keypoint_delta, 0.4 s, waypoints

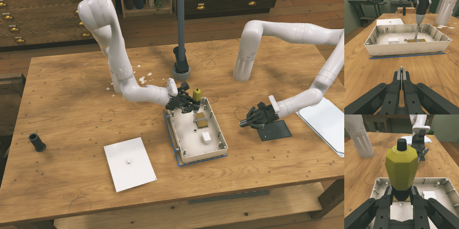R 93 973 818, 84 51 19, 23 -1 -97, 32. L 335 1072 781, -89 45 -12, -14 0 99, 2. Camera 1131, 0 79 61, 100 0 0

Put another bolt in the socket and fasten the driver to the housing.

R500475500502500492498500508 L500500501500500494499500503
